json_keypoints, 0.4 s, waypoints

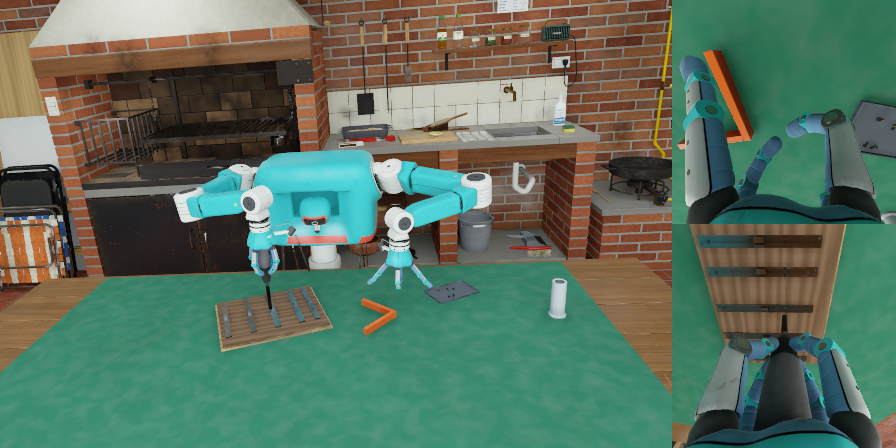R 492 -87 937, -2 -1 -100, 93 -37 -1, 22, tips 0 -17 123, 17 0 123, 0 19 122, -19 0 123. L 384 296 824, 1 -3 -100, -100 8 -2, 12, tips 0 13 111, 92 0 112, 0 -13 111, -92 0 112. Base. Camera 1813 334 1543, -93 -14 -33, -13 99 -7
{"right": {"points": [494.7, -85.0, 1056.5, 472.4, -78.8, 936.9, 511.8, -94.4, 936.2], "thumb": [0.0, -16.8, 122.6], "index": [16.7, 0.0, 122.8], "middle": [0.0, 19.0, 122.3], "ring": [-18.7, 0.0, 122.9]}, "left": {"points": [382.4, 299.7, 944.1, 368.3, 297.3, 823.9, 400.0, 294.6, 824.4], "thumb": [0.0, 12.6, 110.8], "index": [91.8, 0.0, 112.3], "middle": [0.0, -12.5, 111.1], "ring": [-92.3, 0.0, 112.0]}, "base": [0.0, 0.0, 0.000]}

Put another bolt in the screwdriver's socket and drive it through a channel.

{"right": {"points": [495.2, -85.4, 1056.7, 479.6, -81.8, 937.0, 505.3, -92.0, 936.5], "thumb": [2.0, 5.3, 109.6], "index": [-14.4, -4.0, 101.8], "middle": [7.0, -8.7, 104.9], "ring": [7.2, -3.0, 107.9]}, "left": {"points": [313.1, 429.2, 932.1, 298.2, 434.6, 812.1, 327.9, 424.0, 812.1], "thumb": [0.0, 12.7, 110.8], "index": [95.4, 0.0, 109.0], "middle": [0.0, -12.7, 110.7], "ring": [-96.2, 0.0, 108.1]}, "base": [-0.2, 0.0, 0.000]}
